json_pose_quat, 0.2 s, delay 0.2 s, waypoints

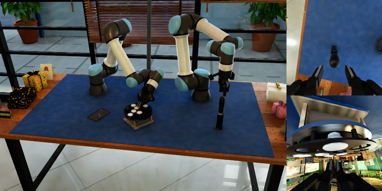R 410 15 882, 76 -38 -52, 50 86 9, 6. L 449 542 1036, -1 -1 -100, -97 -26 1, 55. Camera 2000 385 1867, -85 -19 -49, -19 98 -4
{"right": {"position": [0.410, 0.015, 0.882], "rotation": [0.481, 0.246, 0.837, -0.088], "gripper": 0.006}, "left": {"position": [0.449, 0.542, 1.036], "rotation": [0.007, 0.793, -0.610, 0.000], "gripper": 0.055}}

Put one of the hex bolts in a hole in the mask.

{"right": {"position": [0.410, 0.015, 0.880], "rotation": [0.473, 0.249, 0.840, -0.093], "gripper": 0.000}, "left": {"position": [0.449, 0.541, 1.037], "rotation": [0.008, 0.792, -0.610, -0.003]}}
